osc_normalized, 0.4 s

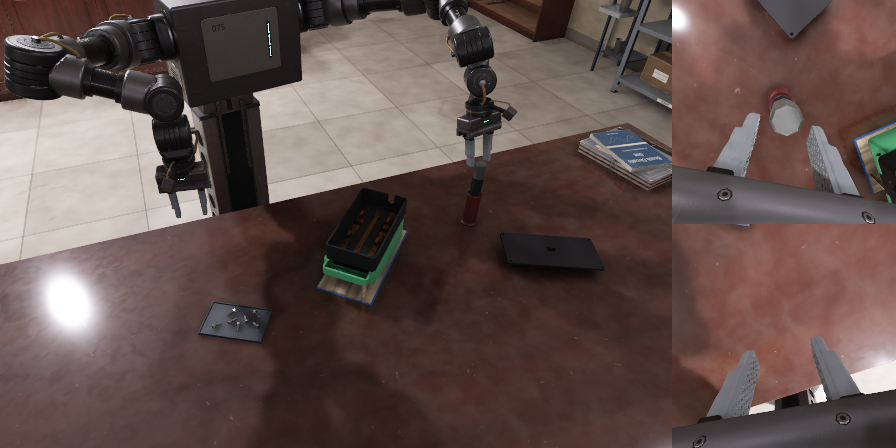R 450 -298 181, 0 0 -100, -34 -94 0, 50. L 659 416 206, 23 0 -97, 0 -100 0, 46. Base. Camera 1432 -485 922, -66 39 -64, 51 86 0

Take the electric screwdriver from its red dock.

[0.000, 0.000, 0.000, 0.000, 0.000, 0.000, 0.09, 0.074, -0.007, -0.295, -0.004, -0.004, -0.128, 0.16, 0.000, 0.000, 0.000]
